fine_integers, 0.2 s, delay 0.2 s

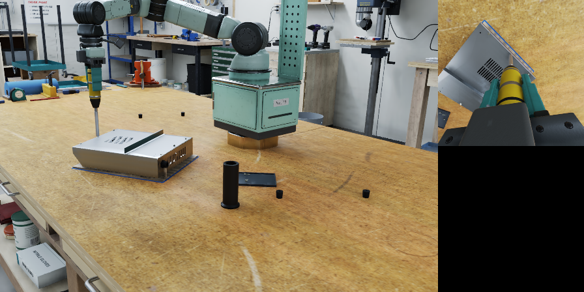R 530 -185 997, 0 0 -100, -7 -100 0, 36. Camera 1094 1133 1217, -61 -74 -29, -78 63 1
52980,-18494,99663,-31370,1023,-52,3559

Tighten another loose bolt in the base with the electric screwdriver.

52996,-18488,99188,-31379,1027,71,2586
